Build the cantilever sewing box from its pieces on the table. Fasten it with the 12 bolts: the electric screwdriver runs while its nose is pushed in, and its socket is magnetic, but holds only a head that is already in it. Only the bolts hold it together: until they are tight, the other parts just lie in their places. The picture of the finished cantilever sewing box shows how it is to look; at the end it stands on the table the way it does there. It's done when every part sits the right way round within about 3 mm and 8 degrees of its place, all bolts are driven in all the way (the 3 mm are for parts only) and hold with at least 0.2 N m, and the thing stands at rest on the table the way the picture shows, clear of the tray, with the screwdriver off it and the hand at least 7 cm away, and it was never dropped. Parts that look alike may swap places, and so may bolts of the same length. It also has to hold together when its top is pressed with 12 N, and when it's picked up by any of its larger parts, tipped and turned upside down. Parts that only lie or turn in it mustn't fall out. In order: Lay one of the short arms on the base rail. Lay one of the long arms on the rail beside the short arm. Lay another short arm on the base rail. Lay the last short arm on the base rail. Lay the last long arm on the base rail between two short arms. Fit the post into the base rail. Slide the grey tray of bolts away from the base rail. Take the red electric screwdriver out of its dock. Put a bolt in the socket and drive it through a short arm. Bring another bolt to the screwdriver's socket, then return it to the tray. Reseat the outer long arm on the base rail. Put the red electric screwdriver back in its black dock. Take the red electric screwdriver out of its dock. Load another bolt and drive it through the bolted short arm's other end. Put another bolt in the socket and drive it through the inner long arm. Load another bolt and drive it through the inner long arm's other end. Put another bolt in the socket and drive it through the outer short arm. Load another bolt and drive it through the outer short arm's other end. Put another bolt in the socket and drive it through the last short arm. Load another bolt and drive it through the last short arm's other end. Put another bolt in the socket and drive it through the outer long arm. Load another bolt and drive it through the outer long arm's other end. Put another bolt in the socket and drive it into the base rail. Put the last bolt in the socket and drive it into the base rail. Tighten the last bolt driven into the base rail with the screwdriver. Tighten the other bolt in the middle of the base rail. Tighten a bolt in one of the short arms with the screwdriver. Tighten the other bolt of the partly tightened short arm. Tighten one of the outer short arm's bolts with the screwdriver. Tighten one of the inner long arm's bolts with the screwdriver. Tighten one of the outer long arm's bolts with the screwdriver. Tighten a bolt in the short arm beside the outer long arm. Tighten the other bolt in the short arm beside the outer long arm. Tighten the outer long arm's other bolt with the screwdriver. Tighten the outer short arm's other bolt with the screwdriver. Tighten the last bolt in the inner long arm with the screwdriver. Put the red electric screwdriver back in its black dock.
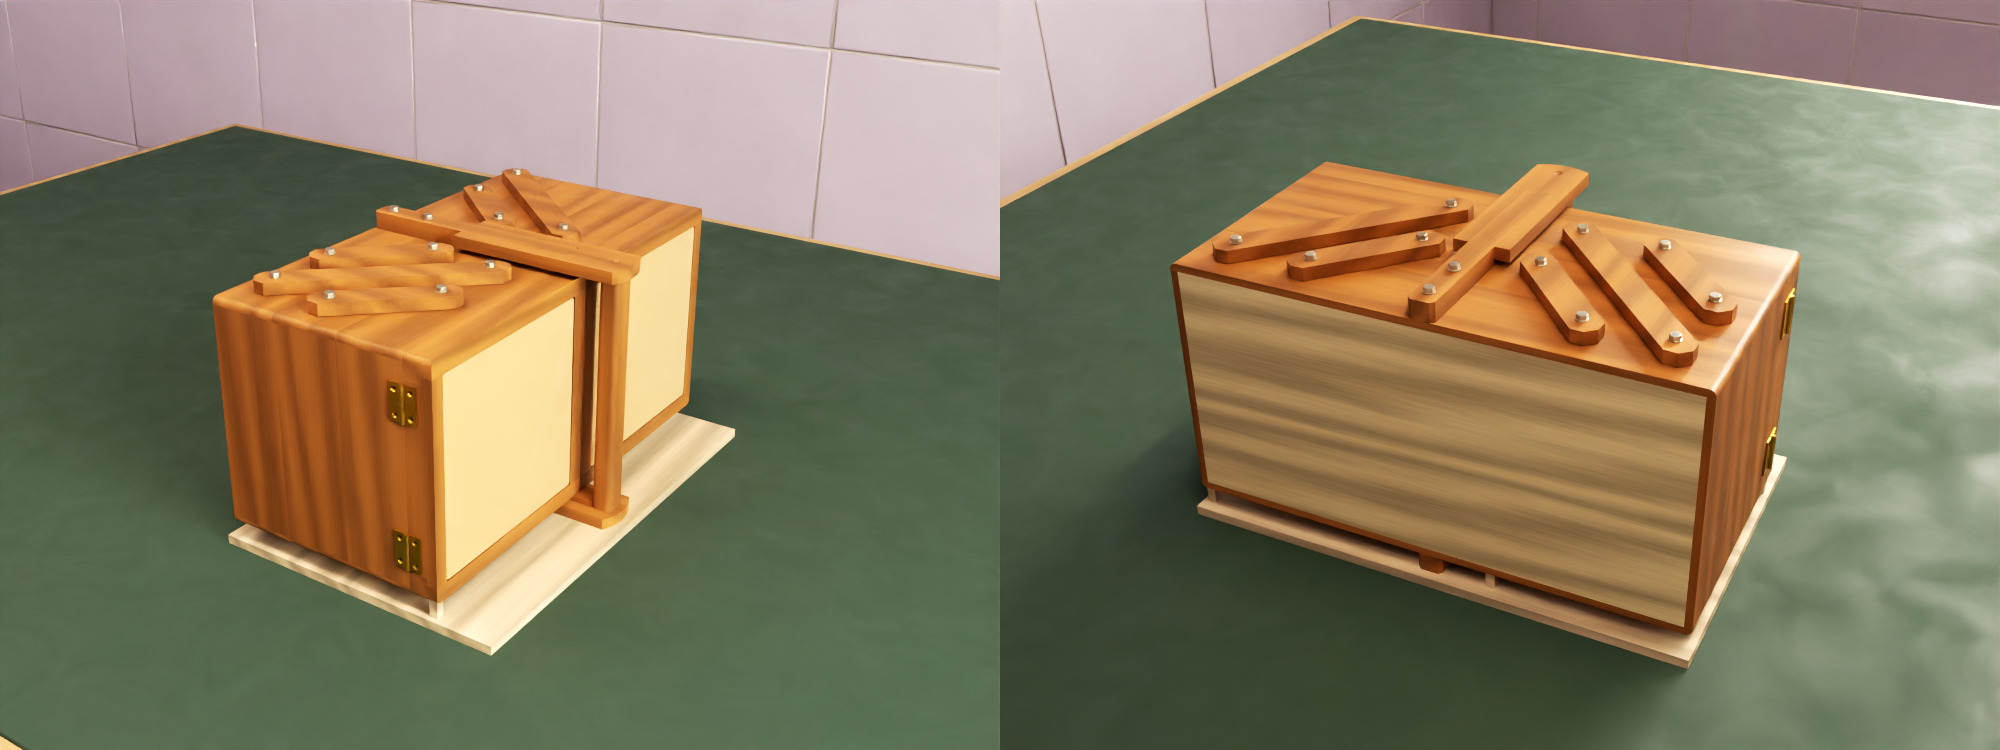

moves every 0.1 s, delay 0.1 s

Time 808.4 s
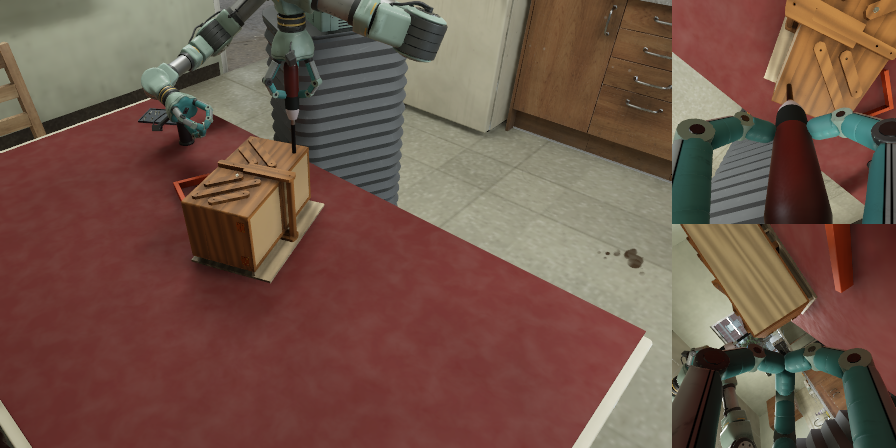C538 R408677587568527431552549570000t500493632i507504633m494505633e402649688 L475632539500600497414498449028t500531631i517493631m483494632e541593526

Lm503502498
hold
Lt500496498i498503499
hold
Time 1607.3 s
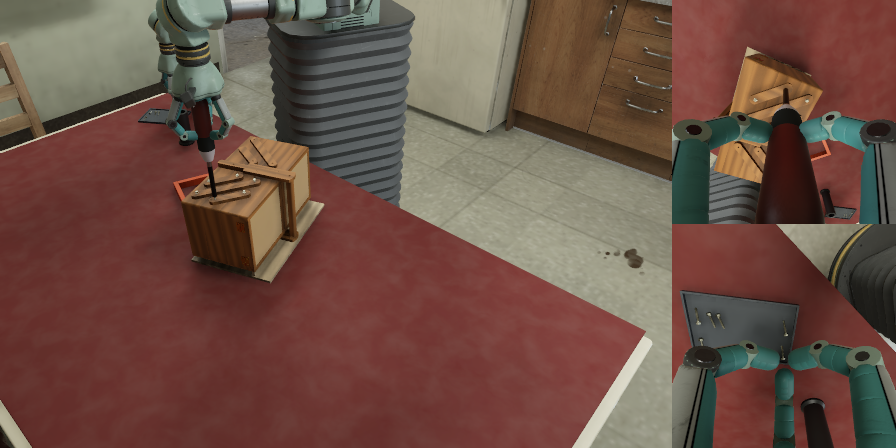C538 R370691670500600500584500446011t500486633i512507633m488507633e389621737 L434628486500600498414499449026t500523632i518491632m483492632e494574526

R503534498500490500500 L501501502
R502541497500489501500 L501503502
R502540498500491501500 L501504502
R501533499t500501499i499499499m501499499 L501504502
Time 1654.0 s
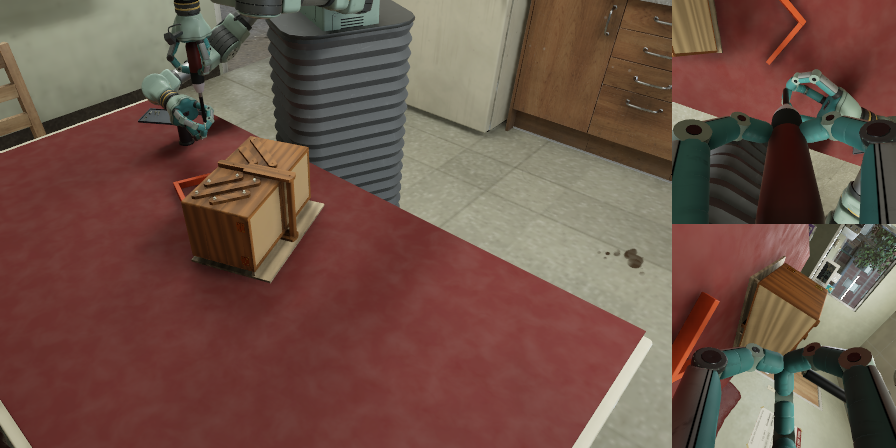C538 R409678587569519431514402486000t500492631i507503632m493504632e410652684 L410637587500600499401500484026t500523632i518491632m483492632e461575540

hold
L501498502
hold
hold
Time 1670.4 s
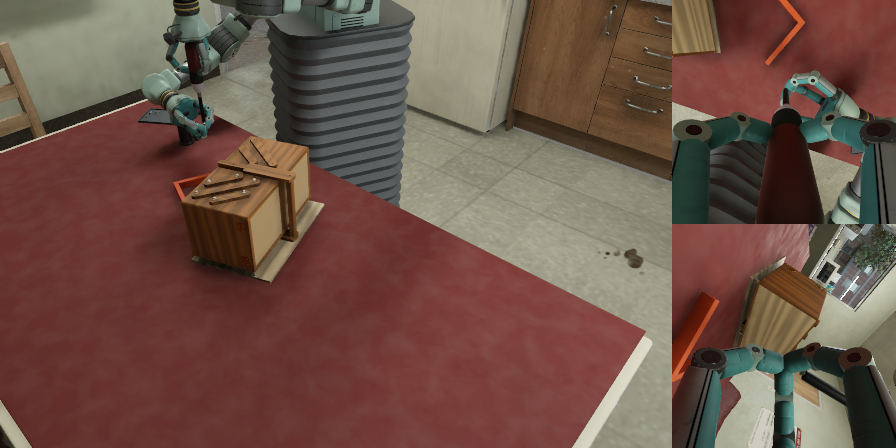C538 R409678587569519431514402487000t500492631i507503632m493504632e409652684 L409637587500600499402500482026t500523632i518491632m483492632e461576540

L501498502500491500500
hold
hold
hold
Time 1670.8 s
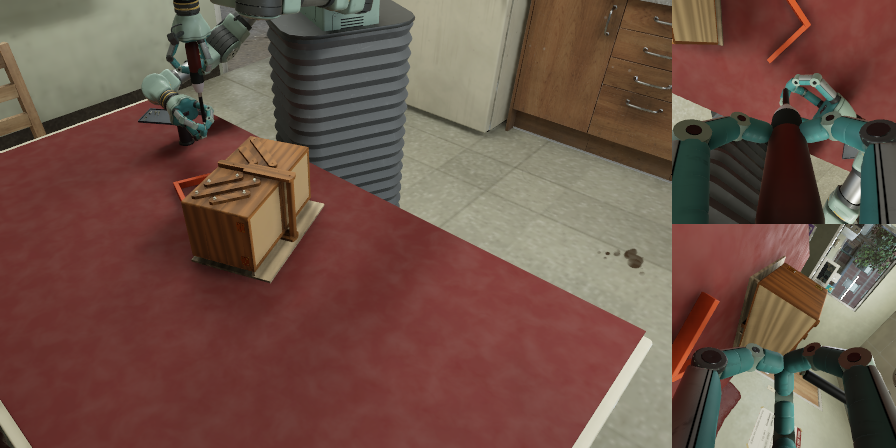C538 R409678587569519431514402486000t500492631i507503632m493504632e409652684 L409637587500600499404500473026t500523632i518491632m483492632e461576540

L501498502
L501499502
hold
hold
hold
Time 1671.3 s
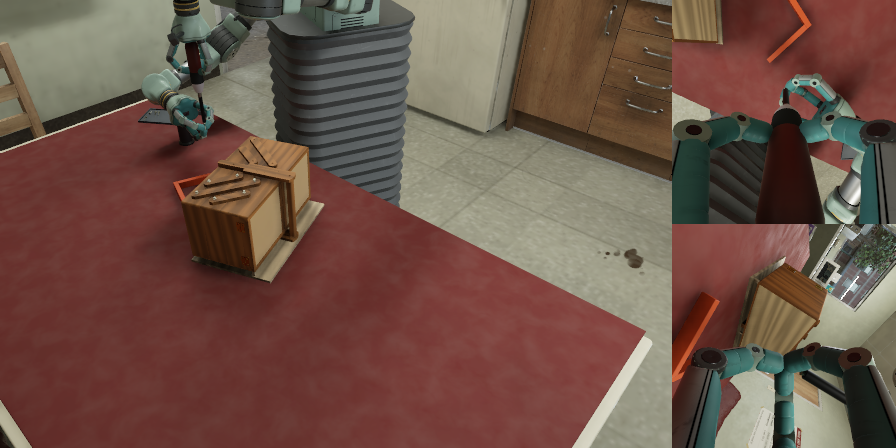C538 R409678587569519431514402486000t500492631i507503632m493504632e409652684 L409637588500600499404500472026t500523632i518491632m483491632e461576540

hold
hold
hold
hold
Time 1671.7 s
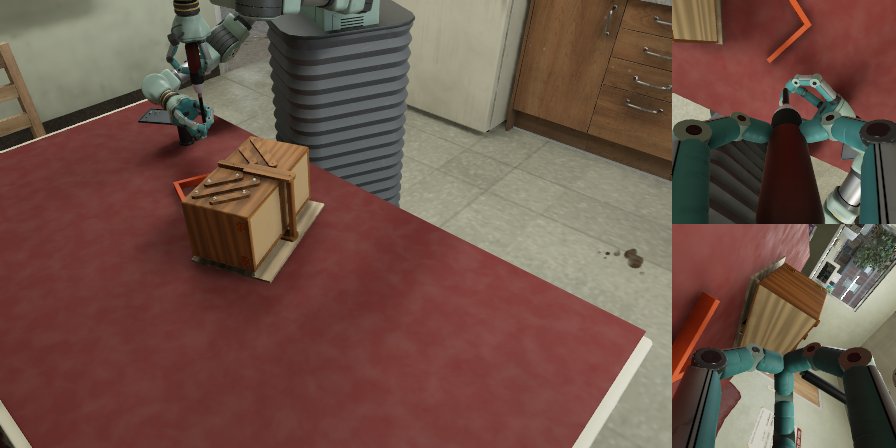C538 R409678587569519431514402486000t500492631i507503632m493504632e409652684 L409637588500600499404500472026t500523632i518491632m483491632e461576540

hold
hold
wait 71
L500497502
L500495502
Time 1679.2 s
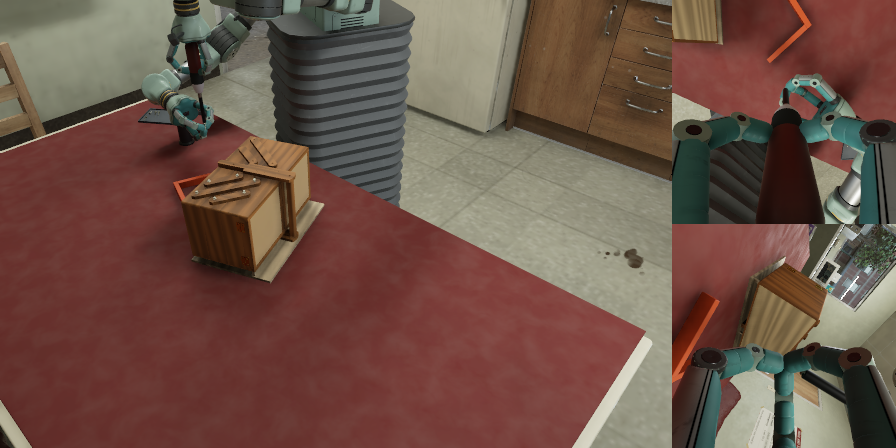C538 R409678587569519431514402486000t500492631i507503632m493504632e409652684 L409637588500600499404500472026t500523632i518491632m483491632e461576540

L500492502
L501490501
L501487502
L502485504t500485490
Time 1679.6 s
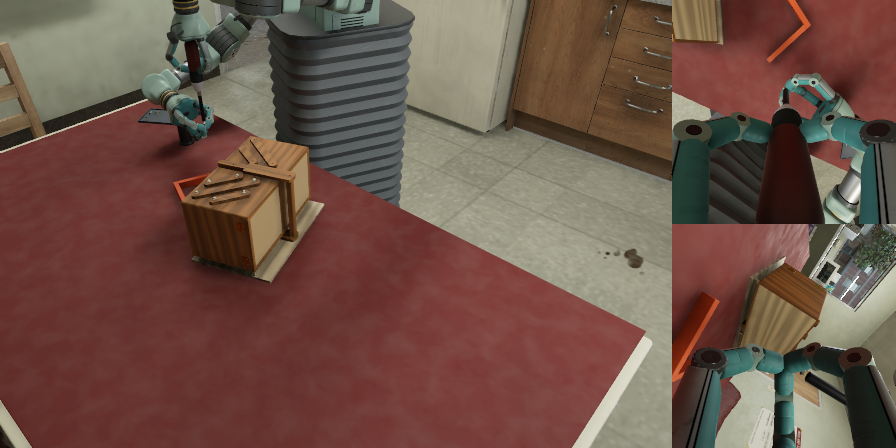C538 R409678587569519431514402487000t500492631i507503632m493504632e409652684 L409636588500600499404500472026t500523632i518491632m483491632e461576540

L502484506
L502485508
L502489507
L501492505
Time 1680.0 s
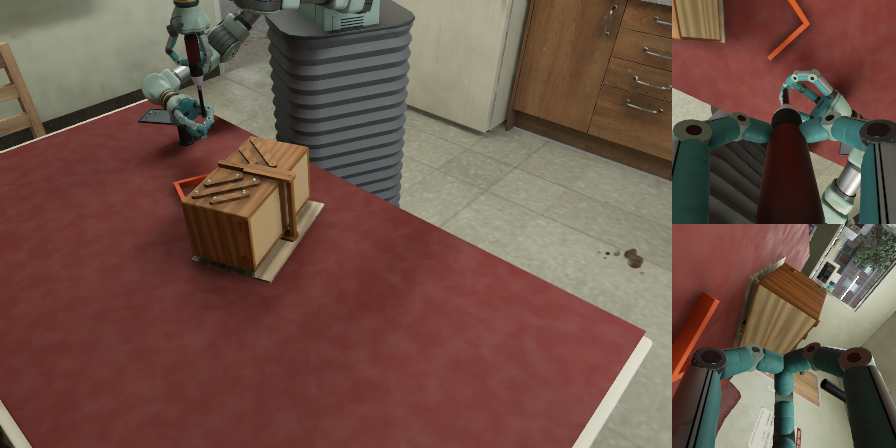C538 R409678587569519431514402487000t500492631i507503632m493504632e409652684 L409632589500600499404500472025t500523632i518491632m483491632e461573541

hold
hold
hold
hold
L501498502
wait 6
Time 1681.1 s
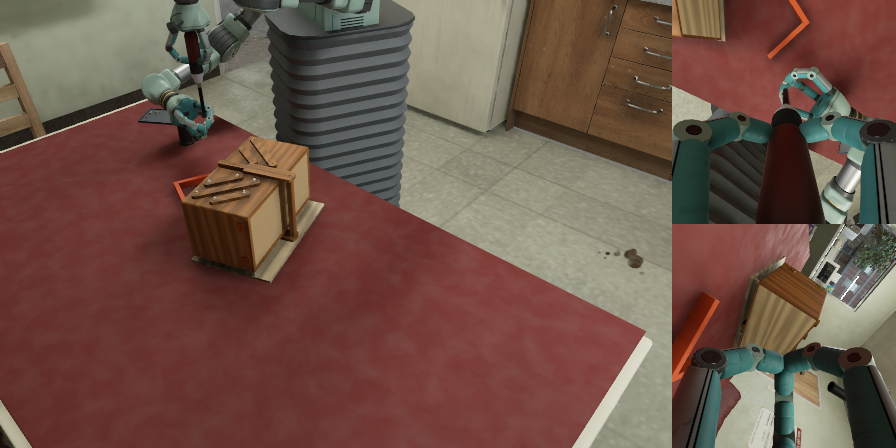C538 R409678587569519431514402486000t500492631i507503632m493504632e409652684 L410631589500600499404500472025t500523632i518491632m483491632e460573541

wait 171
L501498501499501500500
L501502500499508500500
L500506498500515500500
L500509496500520500500
L500510495500521500500
L501508496500517500500
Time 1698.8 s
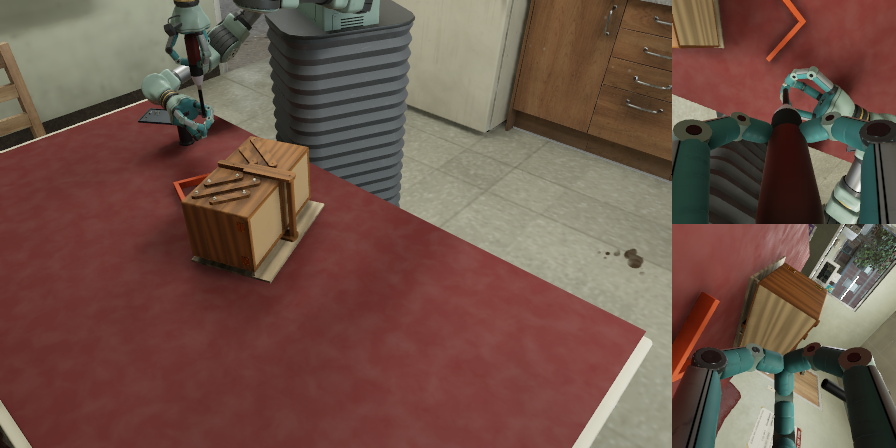C538 R409678587569519431514402486000t500492631i507503632m493504632e409652684 L409633589500600499401500483025t500523632i518491632m483491632e460573541

L501507498500512501500
L501504500500507501500
L501502501
hold
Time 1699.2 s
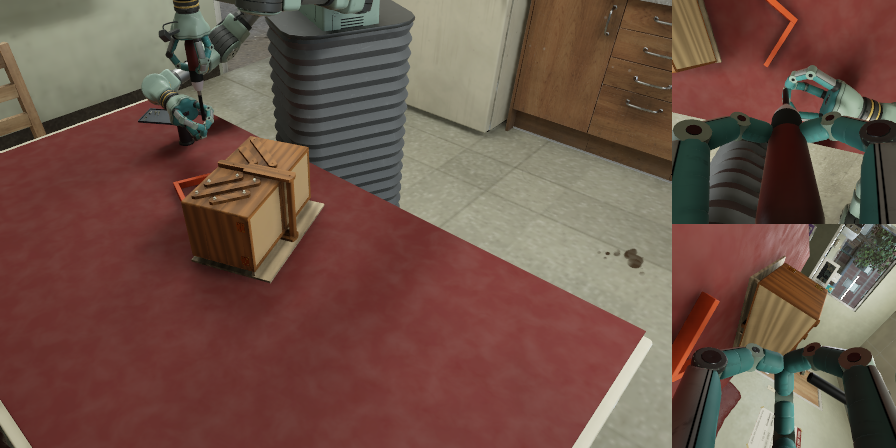C538 R409678587569519431514402486000t500492631i507503632m493504632e409652684 L409636587499600499400499499025t500523632i518491632m483491632e461574540

hold
L501498502
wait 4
Lm518510487
hold
hold
hold
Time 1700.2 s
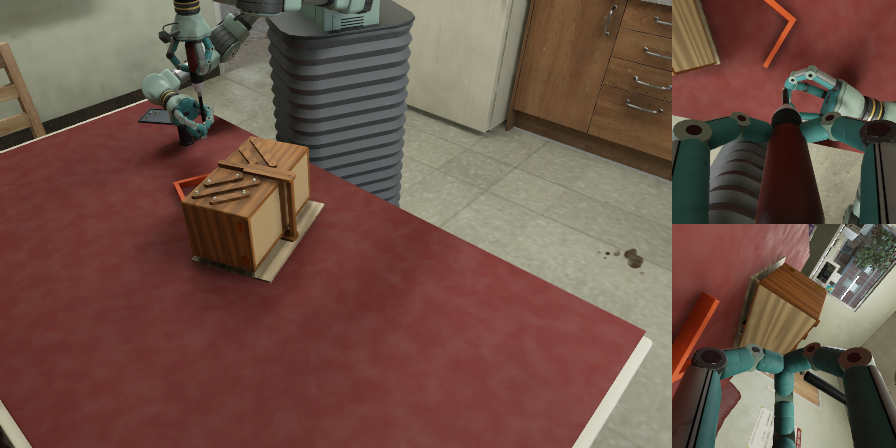C538 R409678587569519431514402486000t500492631i507503632m493504632e409652684 L409637587499600499400499499025t500523632i518491632m483491632e461575540

hold
hold
hold
hold
hold
hold
hold
hold
hold
hold
hold
hold
hold
Lm517510487
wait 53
L502498501
hold
L502499501
hold
hold
L501498502
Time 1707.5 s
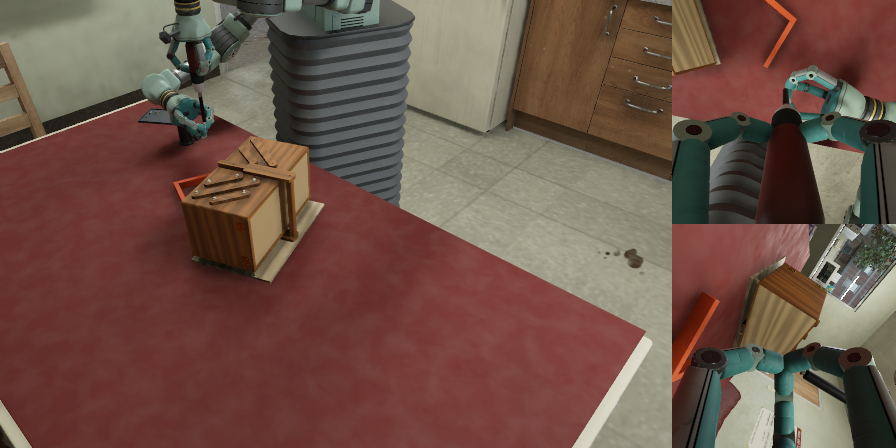C538 R409678587569519431514402486000t500492631i507503632m493504632e409652684 L410637587499600499400499499025t500523632i518491632m483491632e462575540

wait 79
L501498502
hold
hold
L501499501
hold
L501499501
hold
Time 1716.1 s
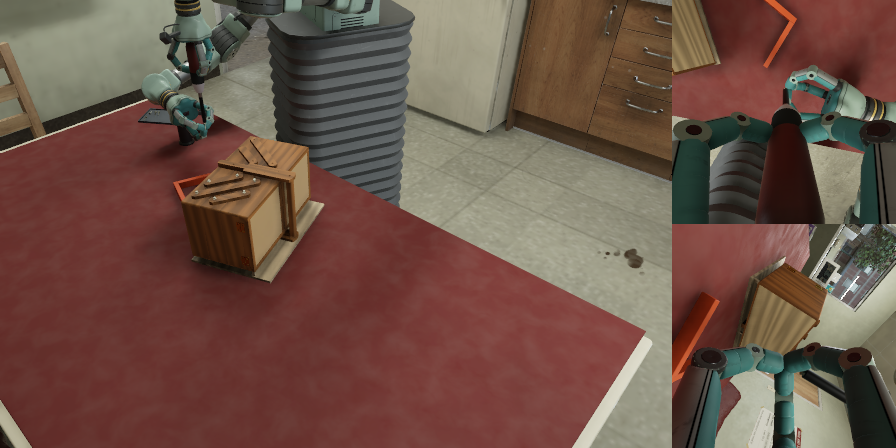C538 R409678587569519431514402486000t500492631i507503632m493504632e409652684 L410637587499600499400499499025t500523632i518491632m483491632e462575540

L500499502
L500499502
hold
L500499501
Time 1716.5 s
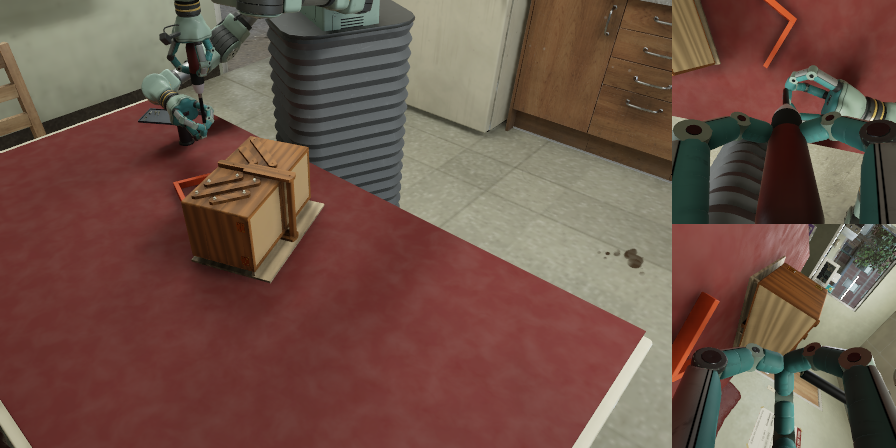C538 R409678587569519431514402486000t500492631i507503632m493504632e409652684 L410638587499600499400499499025t500523632i518491632m483491632e461575540

hold
hold
hold
hold
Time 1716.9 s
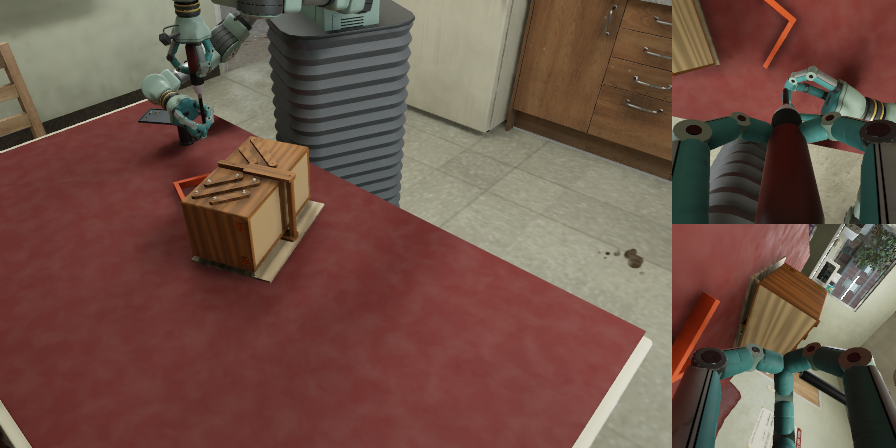C538 R409678587569519431514402486000t500492632i507503632m493504632e409652683 L409638587499600499400499499025t500523632i518491632m483491632e461575540

L501498502
hold
hold
hold
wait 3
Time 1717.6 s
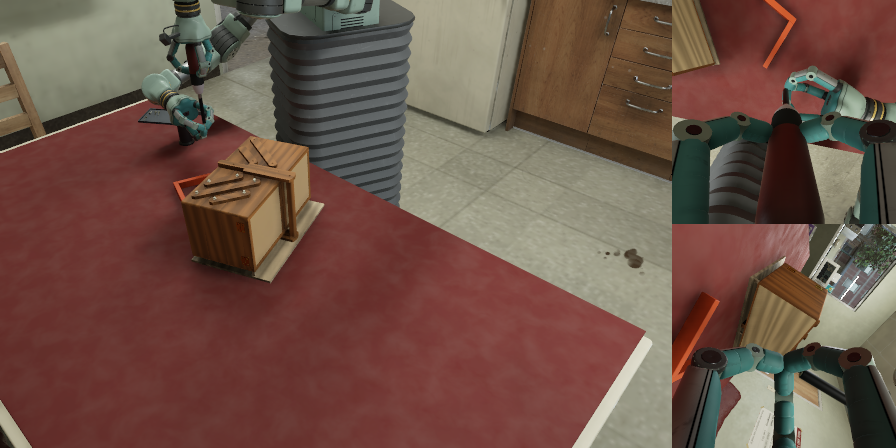C538 R409678587569519431514402486000t500492632i507503632m493504632e409652683 L409638587499600499400499499025t500523632i518491632m483492632e461575540

hold
hold
hold
hold
hold
hold
hold
hold
hold
hold
hold
hold
hold
hold
hold
hold
hold
hold
hold
hold
hold
hold
hold
hold
hold
hold
hold
hold
hold
hold
hold
hold
Lm517511487
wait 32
Lm517510487
hold
Rt500502499m503498498
R501498501t500499500i499501499m500500499
Rt500497501i502502501m497502501
Rt500497501i503503501
Ri503502501m497502501
Rt500498500 L501497502
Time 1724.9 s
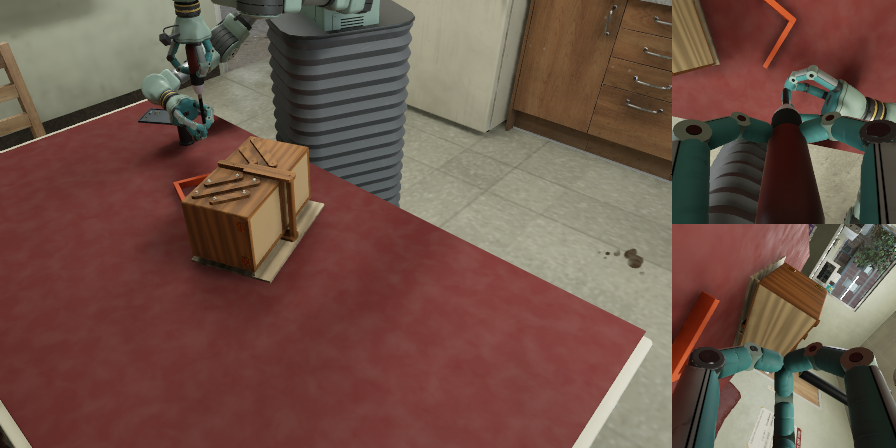C538 R409678587569519431514402487005t500489632i509505633m491505633e409652683 L409638587499600499400499499025t500523632i518491632m483491632e461576540

L501495502
Rt500499500 L501493502
L501488501
L501483501
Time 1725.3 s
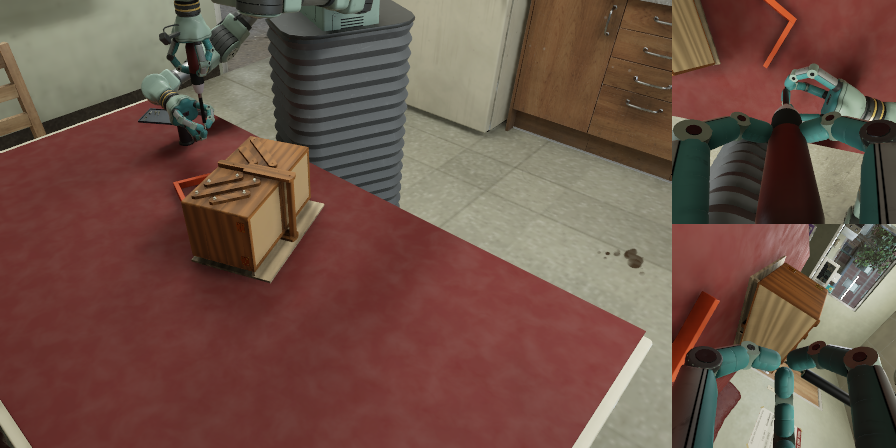C538 R409678587569519431514402486008t500488632i510506633m490506633e409652683 L409637587499600499400499499025t500523632i518491632m483491632e461575540

L501479501
L501479502
L501483502
L501489502
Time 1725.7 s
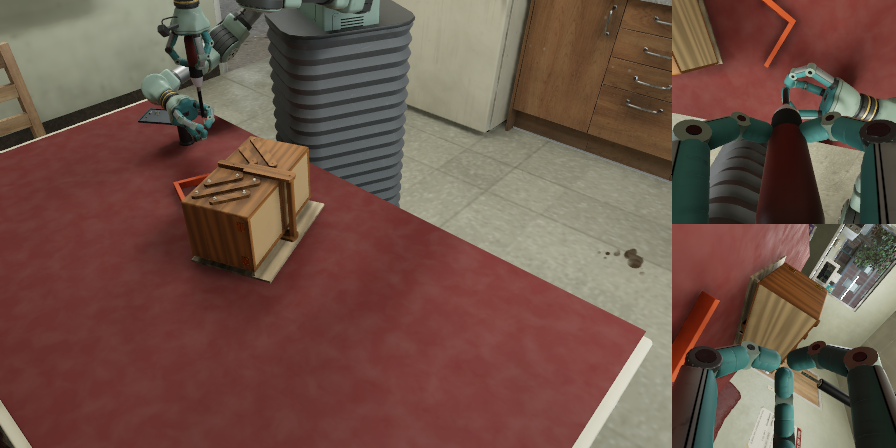C538 R409678587569519431514402486008t500488632i510506633m490506633e409652683 L409632587499600499400499499025t500523632i518491632m483491632e462572540

hold
hold
hold
hold
hold
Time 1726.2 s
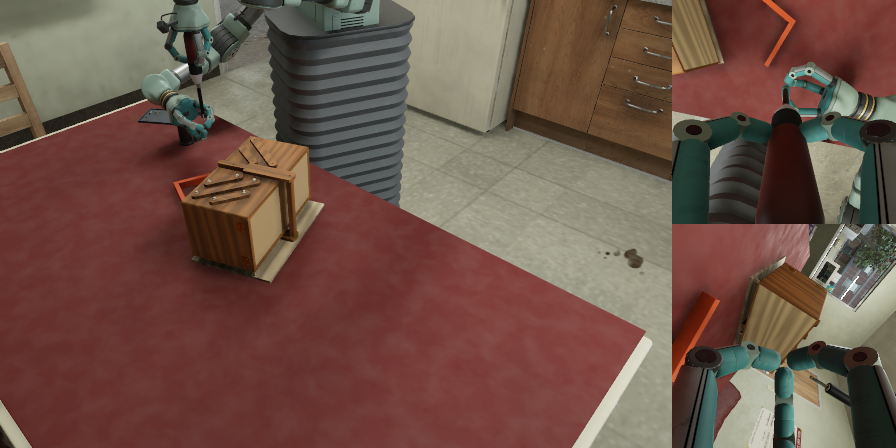C538 R409678587569519431514402486008t500488632i510506633m490506633e409652683 L409631587499600499400499499025t500523632i518491632m483491632e462571540

hold
hold
hold
hold
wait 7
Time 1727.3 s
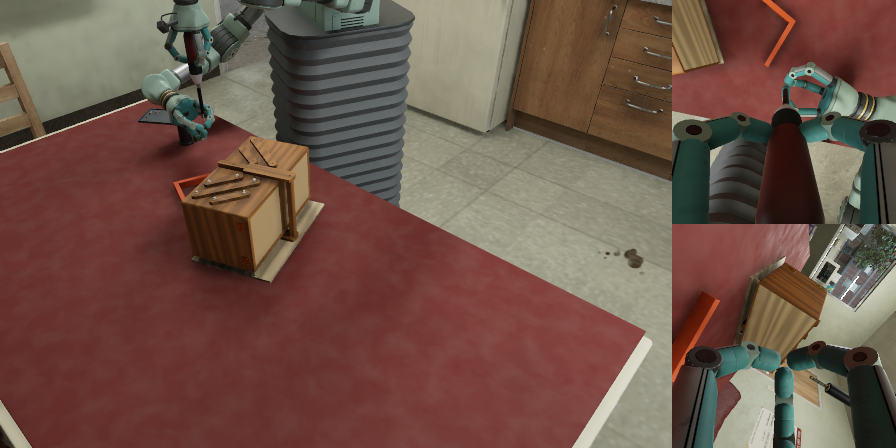C538 R409678587569519431514402486008t500488632i510506633m490506633e409652683 L409631587499600499400499499025t500523632i518491632m483491632e462571540

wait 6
R501499502
R498499506501500501500 L502493498
R494500511501499502500 L505489493499498500500
R490498520504497506500 L512484479499495500500
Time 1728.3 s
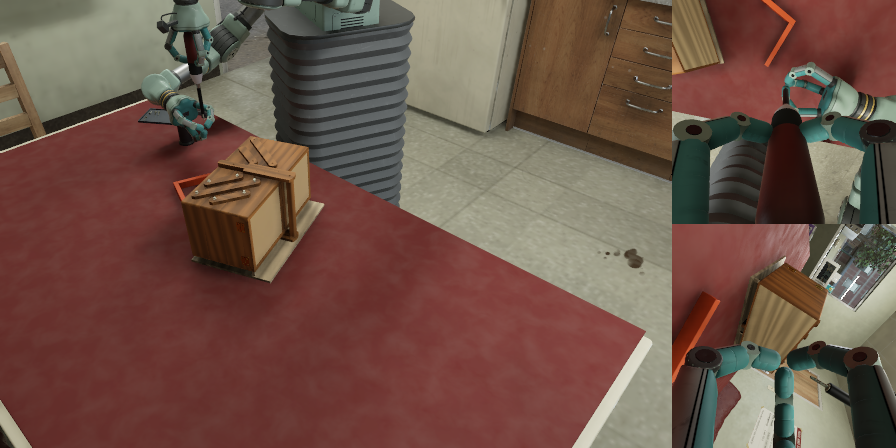C538 R409678587569519431514402486008t500488632i510506633m490506633e409652683 L410631587499600499400499500025t500523632i518491632m483491632e462571540

R487495528507494510500e484488513 L520482463498492501500
R486492534510491515500 L527481449497489501500
R486490537512490517500 L531480442497487501500
R485489538513489519500 L535481441497486501500
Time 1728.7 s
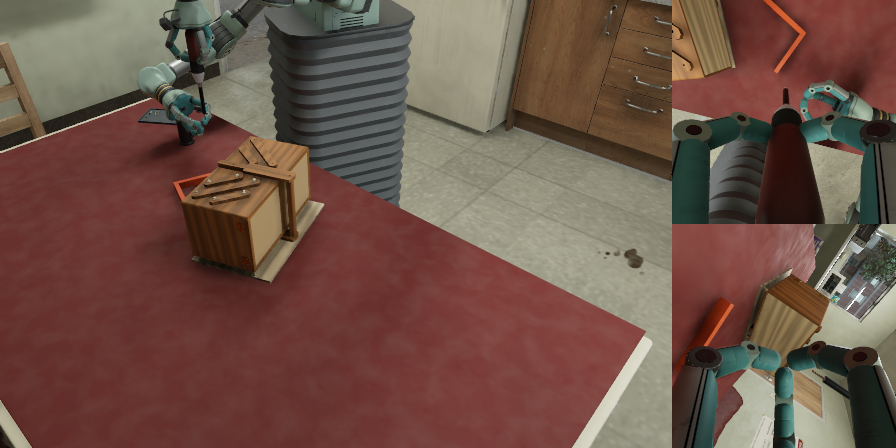C538 R405678593570529435522404482008t500488632i510506633m490506633e406650688 L413627578499600498400498493025t500523632i518491632m483491632e470569536

R484488540513490520500 L537482441498486500500
R482489541514490520500 L538482442498485500500
R482491543514491520500t500499500i501501499m499500499 L539481442499485500500
R481495543514491521500 L541481443500485500500
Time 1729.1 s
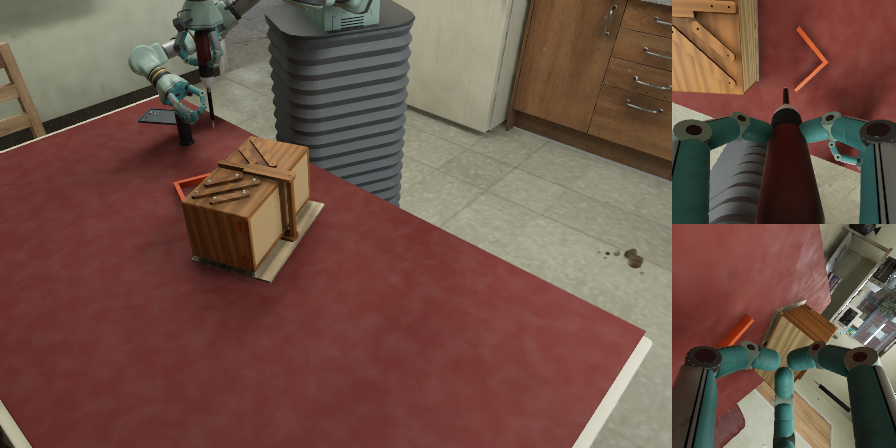C538 R400675606568553450545416471008t500488632i510506633m490506633e396640697 L425621557499600495403497477025t500523632i518491632m483492632e491568528

R480499543514492521500m499500500 L543482444500485500500
R479503543514493521500 L546487445501485499500
R478505543514494521500m499501500 L548492446502484499500
R476508544514494522500 L546502450502485499500
